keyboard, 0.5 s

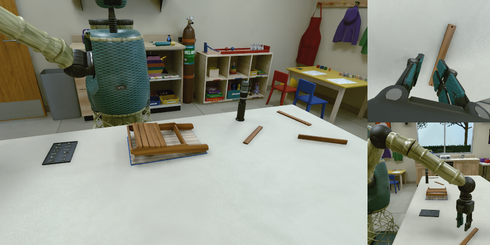R -658 446 474, 1 100 1, -40 1 -92, 34. Base. Camera 517, 1 45 89, 100 -2 0

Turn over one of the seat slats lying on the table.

> a27 f26 s19 q1
